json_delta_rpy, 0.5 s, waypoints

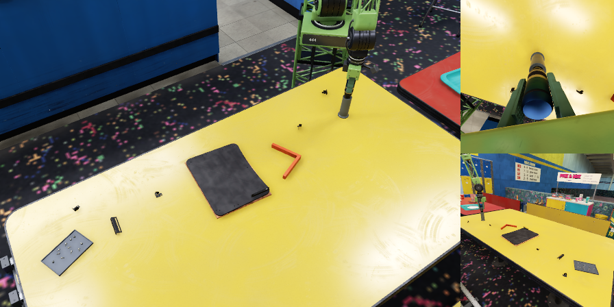R 615 111 906, 0 0 -100, 100 -10 0, 36. Base. Camera 2024 -79 1971, -66 -16 -73, -20 98 -3

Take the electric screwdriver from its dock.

{"arm": {"position": {"x": 0.1, "y": -0.4, "z": 80.8}, "grip": 0.01}}
